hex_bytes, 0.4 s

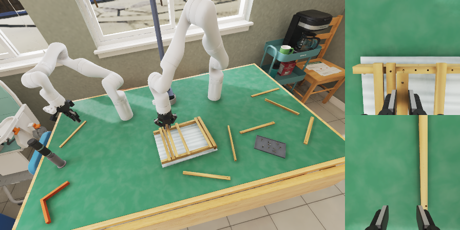R -689 685 677, 10 99 4, -90 7 44, 39. L -100 700 585, -1 100 4, 96 0 28, 15. Camera 795, -7 72 69, 100 10 0

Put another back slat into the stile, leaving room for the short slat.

8339C58417668D37588908017FF800800800801FFF
